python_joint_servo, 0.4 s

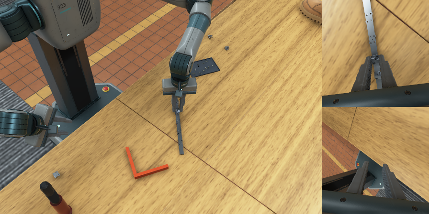R joints 102 82 -106 120 -57 73 14, 417 -339 137, -14 55 -82, 25 -78 -57, 34. L joints 87 20 -96 90 -93 84 24, 628 53 36, 0 0 -100, -72 -69 0, 19. Torso joints 610. Base. Camera 1058 -569 1020, -39 47 -79, 76 65 0
right.servo_j([1.788, 1.424, -1.850, 2.086, -1.003, 1.279, 0.248])
right.gripper.move(0.034)
left.servo_j([1.512, 0.354, -1.667, 1.576, -1.624, 1.462, 0.417])
left.gripper.move(0.019)
torso.move(0.610)
base.move(0.000, 0.000, 0.000)

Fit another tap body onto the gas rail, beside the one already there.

right.servo_j([1.816, 1.399, -1.892, 2.092, -1.422, 1.400, 0.627])
left.servo_j([1.509, 0.354, -1.668, 1.575, -1.626, 1.459, 0.416])
left.gripper.move(0.000)
torso.move(0.612)
